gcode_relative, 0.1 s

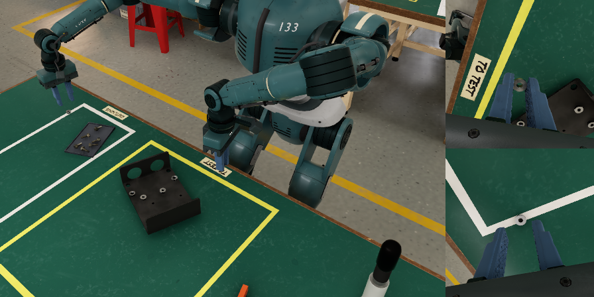R 354 -615 58, -1 0 -100, 98 -17 -1, 30. L 320 15 101, 0 0 -100, 98 20 0, 16. Base. Camera 964 535 867, -59 -47 -65, -62 79 -1

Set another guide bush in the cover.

T2 G91 G1 X13.6 Y-9.3 Z6.5 A0.1 B0.1 C3.0 S0.4
